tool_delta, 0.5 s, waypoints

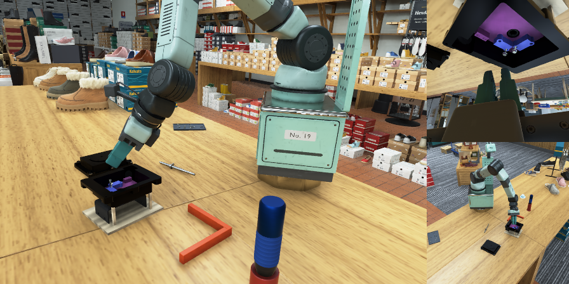R -213 260 625, -59 80 9, 8 17 -98, 11. Camera 389, 1 32 95, 100 -4 0

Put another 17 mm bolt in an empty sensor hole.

R464394538502477440500
